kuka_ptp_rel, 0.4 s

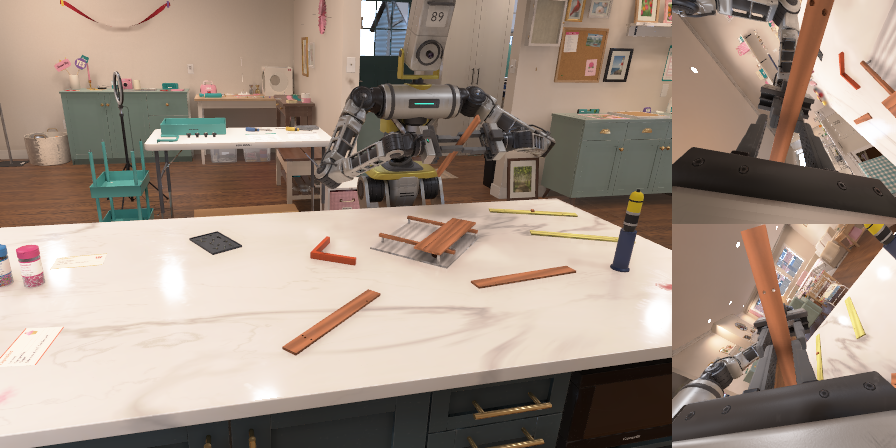R joints 28 29 -25 111 -68 59 -9, 401 -11 287, 0 100 0, 71 0 -70, 23. L joints 46 48 -52 112 -40 40 -26, 400 13 291, 0 -100 0, 71 0 -71, 46. Torso joints 385. Base. Camera 1767 -745 559, -91 23 -34, 24 97 2

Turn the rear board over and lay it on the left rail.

R: PTP_REL {A1 -1.40, A2 2.46, A3 2.84, A4 0.19, A5 2.83, A6 1.91, A7 -1.21}
R: GRIP(13.2)
L: PTP_REL {A1 -2.01, A2 2.75, A3 2.78, A4 -0.22, A5 2.62, A6 3.04, A7 -1.95}
L: GRIP(53.7)
